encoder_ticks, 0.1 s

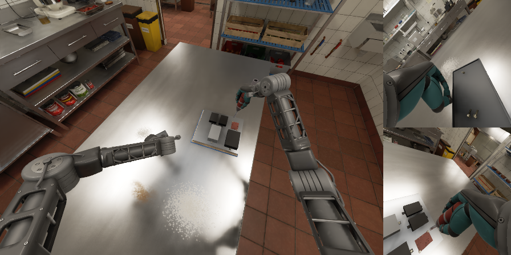R joints 50 26 -25 77 38 -81 6, 695 -261 963, -4 1 -100, 98 20 -4, 27, tips 16 24 124, 24 65 125, 7 67 125, -10 44 56. L joints 68 33 -101 95 33 -101 119, 529 220 779, -2 21 -98, -63 -76 -15, 0, tips 18 -39 106, 19 -52 108, 7 -44 69, -10 -41 61. Torso joints 326. Base. Head 0 58. Camera 228 0 1475, 52 0 -85, 0 -100 0
2620,2345,1763,2924,2477,1126,2117,27,16,24,124,24,65,125,7,67,125,-10,44,56,2823,2423,904,3130,2421,904,3401,0,18,-39,106,19,-52,108,7,-44,69,-10,-41,61,326,0,0,2048,2049,2712

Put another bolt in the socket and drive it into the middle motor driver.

2621,2345,1763,2923,2476,1126,2117,12,18,55,113,22,52,120,6,52,120,-10,44,56,2835,2453,882,3198,2404,975,3374,0,18,-42,105,20,-49,106,7,-44,68,-10,-41,60,327,0,0,2048,2049,2713
